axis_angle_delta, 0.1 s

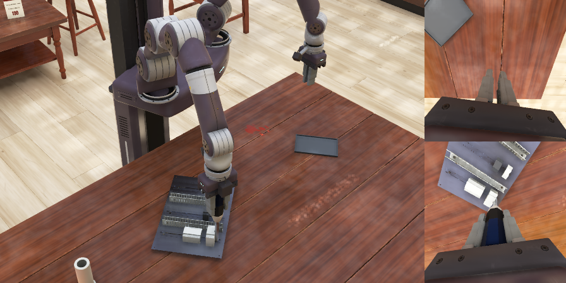R 407 -455 149, 1 -1 -100, 50 87 -1, 33. L 413 251 153, 0 0 -100, -87 50 -1, 13. Base. Camera 860 -1362 1218, -35 68 -64, 89 46 1

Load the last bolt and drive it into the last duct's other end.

right position: 0.0 -0.1 -0.1; rotation: 0.94 0.35 -0.03 0.6; gripper: 0.0
left position: 0.0 0.0 0.0
base: 0.0 0.0 0.0
